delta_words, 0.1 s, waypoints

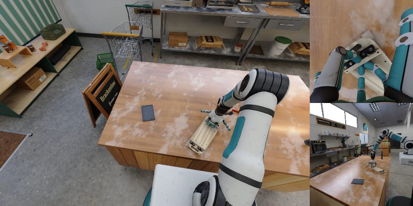R 421 882 501, 0 100 0, -70 0 -71, 13, tips 0 -14 133, 113 -36 129, 9 12 133, -9 12 133, -113 -36 129. Base. Camera 900, 0 78 62, 100 0 0

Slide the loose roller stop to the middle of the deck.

R left 1 away 1 cw 1 close 13t500501499i499501501m499499499r501499499l500500501 B500500500
